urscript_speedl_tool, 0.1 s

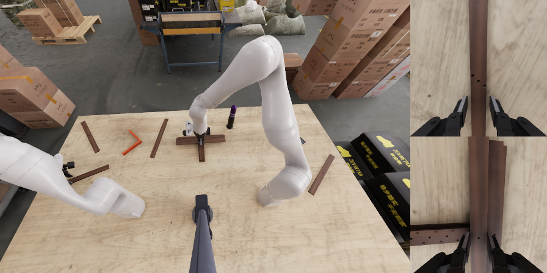R -26 766 496, 0 99 13, -8 -13 99, 28. L -725 778 258, -1 100 0, 44 1 -90, 38. Camera 814, 0 83 56, 100 0 0

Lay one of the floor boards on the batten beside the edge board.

speedl(in_tool([-0.001, 0.003, 0.008, 0.00, 0.00, 0.00]), a=5) # right
rq_move(202) # right
speedl(in_tool([0.000, 0.000, 0.000, 0.00, 0.00, 0.00]), a=5) # left
rq_move(141) # left
